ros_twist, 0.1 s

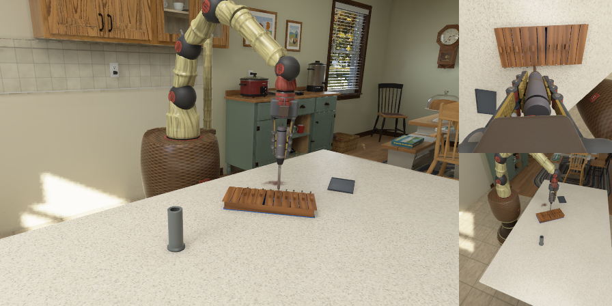R 610 33 185, -3 1 -100, -78 -63 2, 32. Base. Camera 1313 -823 474, -72 63 -27, 66 76 2

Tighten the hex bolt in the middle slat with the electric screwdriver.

twist: {linear: {x: -0.004, y: 0.003, z: 0.002}, angular: {x: 0.00, y: 0.00, z: 0.00}}
gripper: {position: 0.000}
cmd_vel: {linear: {x: 0.000, y: 0.000}, angular: {z: 0.00}}
